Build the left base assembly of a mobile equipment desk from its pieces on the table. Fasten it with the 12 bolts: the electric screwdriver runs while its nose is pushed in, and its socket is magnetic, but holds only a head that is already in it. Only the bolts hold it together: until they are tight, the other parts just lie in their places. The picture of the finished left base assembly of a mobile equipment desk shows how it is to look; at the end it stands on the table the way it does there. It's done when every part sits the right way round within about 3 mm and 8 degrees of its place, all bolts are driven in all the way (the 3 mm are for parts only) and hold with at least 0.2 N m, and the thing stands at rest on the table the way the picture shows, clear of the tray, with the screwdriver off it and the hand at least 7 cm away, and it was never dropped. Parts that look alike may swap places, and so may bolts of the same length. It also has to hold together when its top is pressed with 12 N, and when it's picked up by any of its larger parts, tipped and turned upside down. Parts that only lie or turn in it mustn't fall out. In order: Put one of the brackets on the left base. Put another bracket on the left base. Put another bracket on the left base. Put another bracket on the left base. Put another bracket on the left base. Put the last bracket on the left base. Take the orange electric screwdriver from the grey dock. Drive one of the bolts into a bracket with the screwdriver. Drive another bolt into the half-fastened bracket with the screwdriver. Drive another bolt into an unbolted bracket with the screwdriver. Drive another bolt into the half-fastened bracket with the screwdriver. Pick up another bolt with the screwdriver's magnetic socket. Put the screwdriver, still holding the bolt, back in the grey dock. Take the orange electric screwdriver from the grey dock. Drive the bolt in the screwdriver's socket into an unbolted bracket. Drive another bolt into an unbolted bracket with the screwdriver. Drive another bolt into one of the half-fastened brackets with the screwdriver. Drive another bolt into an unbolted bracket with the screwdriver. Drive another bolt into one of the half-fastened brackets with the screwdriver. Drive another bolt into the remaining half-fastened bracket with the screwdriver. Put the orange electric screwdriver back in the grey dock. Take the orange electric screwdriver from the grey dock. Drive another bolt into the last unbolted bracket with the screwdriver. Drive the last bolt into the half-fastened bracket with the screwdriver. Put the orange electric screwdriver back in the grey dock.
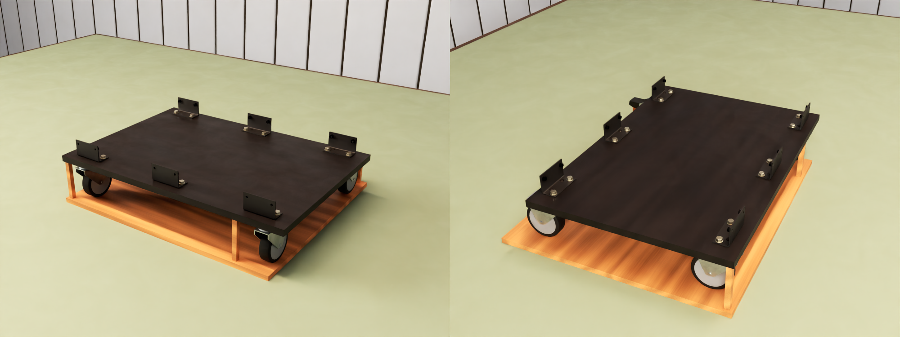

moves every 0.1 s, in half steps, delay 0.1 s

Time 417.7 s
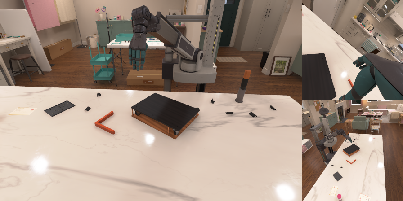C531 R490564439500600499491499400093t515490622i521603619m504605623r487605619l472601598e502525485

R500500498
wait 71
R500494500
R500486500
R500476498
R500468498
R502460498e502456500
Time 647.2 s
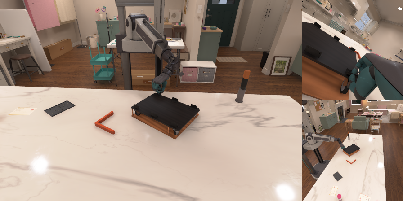C531 R511626477482595476427471438000t518539604i520552602m507535582r492530574l482531566e525577529

R501500494502500500500
R501500494503500497500
R499500494507500494500
R493500497512500489500
R491500498515500486500
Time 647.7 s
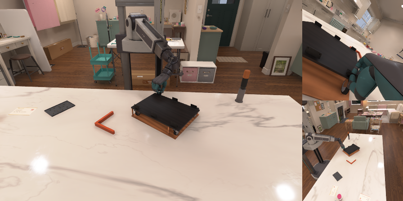C531 R511626476485597479427475437000t518539604i520552602m507534582r491531574l482531566e525576527

R493500497519500485500l500500501
R495500497521500483500
R497500495521500483500
R499500494519500485500
R499500496514500489500
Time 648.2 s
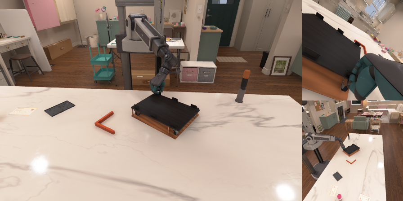C531 R511626476499600497425497434000t518539604i520552602m507534582r491531574l482531567e519570521

R497500497508500492500
hold
hold
hold
R498502498
hold
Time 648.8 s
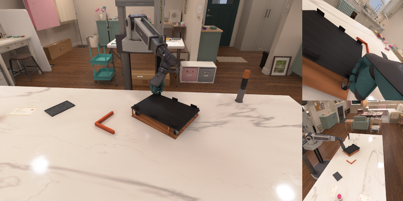C531 R511626476504600502425504434000t518539604i520552602m507534582r491531574l482531567e517568518

Ri500500501
Rt500499500i500501500
Ri500501500
Rt500498500i500501500
Rt500498500i500502500
Rt500498500
Rt500495501i499507502m500501502r500500502l500501502
Rt500493501i498509502m500501503
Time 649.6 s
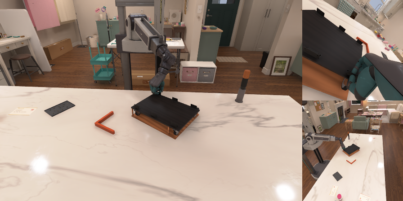C531 R511627476504600502425504434000t518537604i520554602m507534582r491531574l482531567e517568518

Rt500495501m500501504r500501503l500501502
Rt500499499l500500502
R498498498l500500502
R498492498m499501501
R496486499t500501500
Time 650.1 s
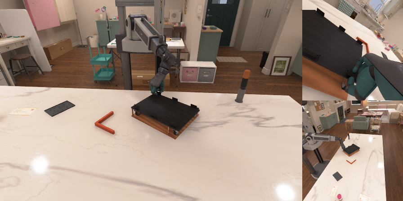C531 R511626476504600502425504434002t518532604i518563604m507536586r491532577l482532570e517568518

R493480497
R490476490505502495500
R479478478513502487500
R466482469519500477500
R457482463522500472500
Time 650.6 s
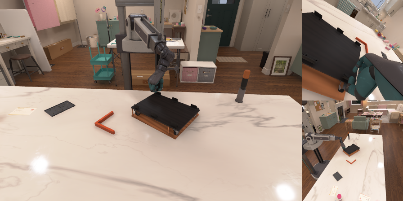C531 R508621474508599507424511435002t518533604i518563604m506536587r491532578l482532571e513562514

R457486463522500472500
R461490466519500475500
R471494474516500482500
R482496484510500490500
hold
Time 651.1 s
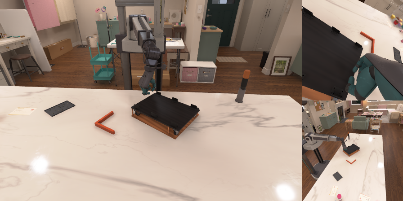C531 R499618466530592525430539440002t518533604i518563604m506536587r491532578l482532571e496556497

R496500499
hold
hold
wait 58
Rt503501501i500501501
Rt521511503i500507503m500505507r500502504l500501501
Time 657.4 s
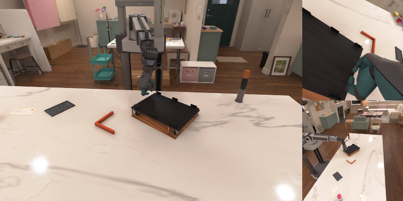C531 R499618466532591526431541441002t518533604i518563604m506536587r491532578l482532571e495556496

Rt540526498i501512504m499521520r498509514l497504507
Rt544542486i503520504m498541526r496529526l492517517
Rt529550473i503517503m499544520r496546528l488531521
Rt508540475i504513501m500529509r497543518l488532517
Rm501516503l492527509
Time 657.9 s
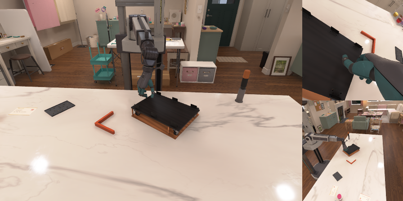C531 R499618466532591526431541441000t571580589i521584610m504579615r487567608l472554591e495556496

Rt496508495i502503500m500510501r500513501l496515503
Rt497502500l498508501
Rt498501500
R498494498l500502500
R500482498
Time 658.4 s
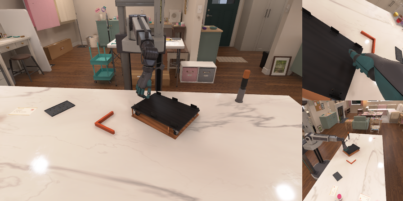C531 R498618466532591526431541441000t565595580i523588610m504592616r487587611l467576596e495556496

R500472498
R500466498
R500472498
R498486498
hold
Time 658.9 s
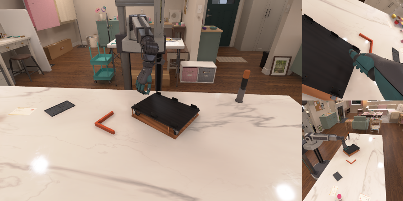C531 R499611465532591526431541441000t564595580i524588610m504592616r487587611l467577596e495551496

hold
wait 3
B500501500
B501508500
B503519500
B505532500
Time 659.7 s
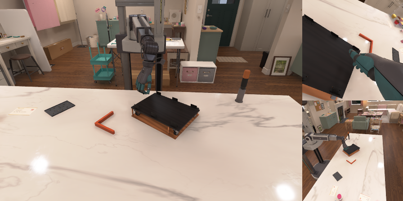C531 R499610465532591526431541441000t564595580i524588610m504592616r487587611l467577596e496550495

B507543500
B509552500
B510559500
B510562500
B509561500
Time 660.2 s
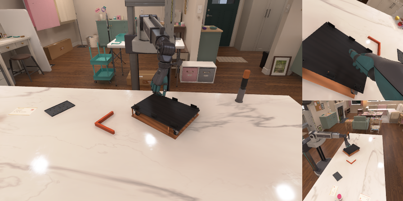C531 R524610459532591526431541441000t564595580i524588610m504592616r487587611l467577596e520550489

B509559500
B509554500
B508546500
B506536500
B503523500
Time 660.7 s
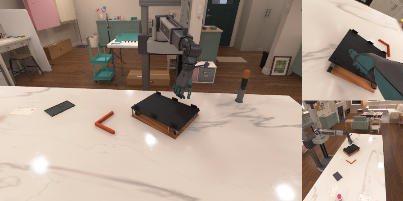C531 R553611451532591526431541441000t564595580i524588610m504592616r487587611l467577596e549550482

hold
hold
hold
hold
hold
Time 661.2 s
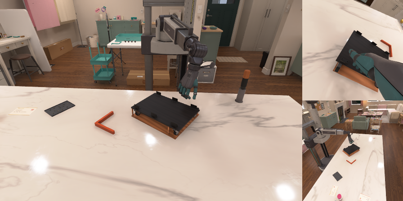C531 R558610450532591526431541441000t564595580i524588610m504592616r487587611l467577596e555550481

hold
hold
hold
hold
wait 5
R503496495
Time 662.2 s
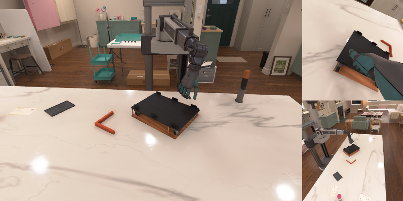C531 R559610450532591526431541441000t564595580i524588610m504592616r487587611l467577596e555550481

R513490487
R527482475501496504500
R542474468500486510500
R554470467502476516500
R557468471502472520500
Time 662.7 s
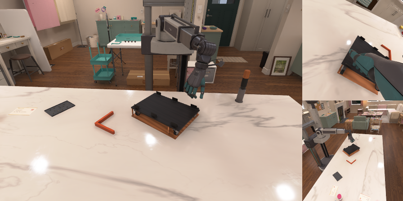C531 R566606445525593528433538436000t564595580i524588610m504592616r487587611l467577596e562547476

R558470476503470522500
R563476479501468522500
R567478481501468522500
R572476484501470524500
R573478487501470524500
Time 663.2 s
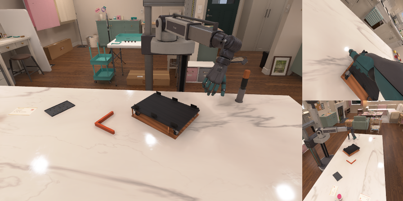C531 R583598439495594533447526419000t564595580i524588610m504592616r487587611l467577596e584542470

R577482495501470522500
R579484503501468522500
R577490507501468522500
R578494511499470523500
R579496515499470525500
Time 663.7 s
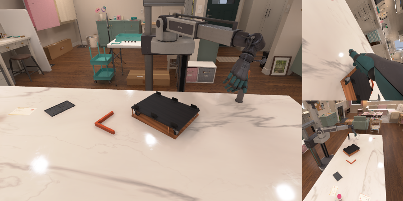C531 R604594439465589528468517407000t564595580i524588610m504592616r487587611l467577596e611541472

R580496517499470525500
R578496519499470523500
R575496522497470523500
R570500527497472523500
R568504530498472525500
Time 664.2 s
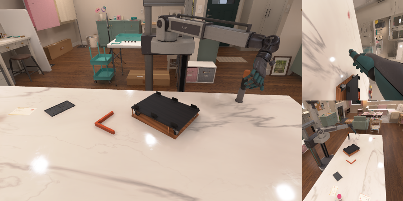C531 R625592444439578512492510401000t564595580i524588610m504592616r487587611l467577596e635546483

R566510530498470525500
R565512534495470524500
R564512539495472524500
R561514543496472526500
R553518543494472526500
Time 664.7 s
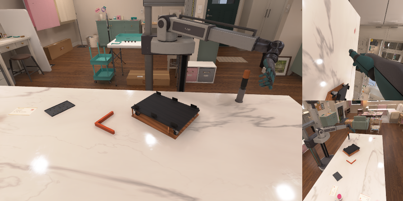C531 R643594453421561491517507402000t564595580i524588610m504592616r487587611l467577596e653555499

R545524545494472526500
R539526546493472524500
R532528548491472525500
R524528550491472525500
R515528550491476523500
